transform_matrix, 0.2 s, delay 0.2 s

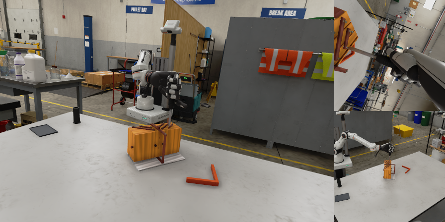R 645 645 308, 67 68 -29, -69 72 9, 0, tips 91 136 113, 31 50 90, 8 54 79, -17 57 81, -41 61 67. Base. Camera 1332 1050 503, -81 -51 -30, -56 82 10
matrix: -0.269 -0.692 0.670 0.645 -0.139 0.716 0.684 0.645 -0.953 0.091 -0.289 0.308; gripper: 0.000; thumb: 0.091 0.136 0.113; index: 0.031 0.050 0.090; middle: 0.008 0.054 0.079; ring: -0.017 0.057 0.081; little: -0.041 0.061 0.067
base: 0.000 0.000 0.000

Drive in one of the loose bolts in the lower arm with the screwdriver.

matrix: -0.262 -0.692 0.673 0.646 -0.129 0.716 0.686 0.646 -0.956 0.092 -0.277 0.303; thumb: 0.092 0.136 0.114; index: 0.032 0.051 0.087; middle: 0.008 0.056 0.078; ring: -0.017 0.059 0.079; little: -0.041 0.061 0.068
